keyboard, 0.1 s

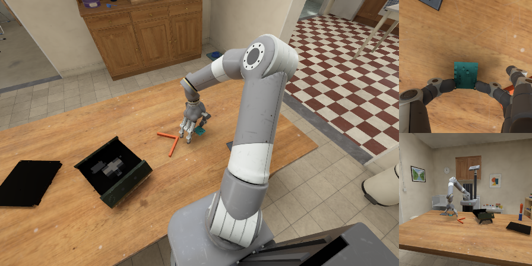R -11 719 596, 9 99 -8, -72 0 -70, 38, tips 0 -32 158, 30 95 176, 0 29 160, -30 94 176. Base. Camera 782, 0 79 62, 100 0 0

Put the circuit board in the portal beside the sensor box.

> a9 r2 s5 e4 x15
